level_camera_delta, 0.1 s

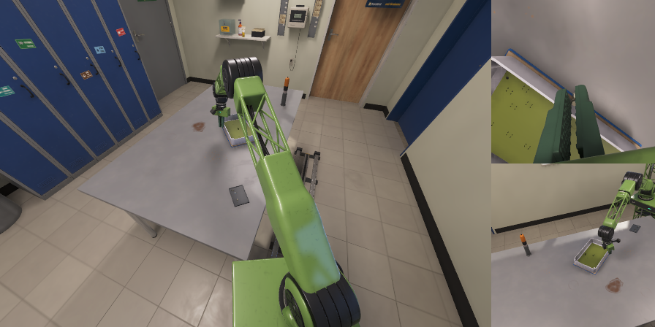R -165 657 976, -6 98 -20, -95 0 32, 8. Base. Head -4 46. Camera 745, 0 72 69, 100 0 0

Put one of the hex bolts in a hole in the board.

R501501534511483498492 B500500500
